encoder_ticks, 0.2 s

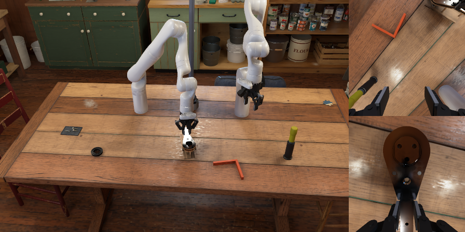R joints 74 40 41 103 -32 49 -6, 369 1 850, 1 -2 -100, 22 -98 2, 23. L joints -23 3 -22 107 1 70 50, 370 339 1051, 0 0 -100, -76 -65 0, 62. Camera 1814 136 2060, -79 -11 -60, -11 99 -4
2889,2501,2509,3225,1688,2607,1983,23,1786,2079,1797,3269,2062,2846,2620,62

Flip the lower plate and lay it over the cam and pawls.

2889,2502,2509,3225,1687,2605,1983,33,1786,2078,1797,3269,2062,2846,2620,62
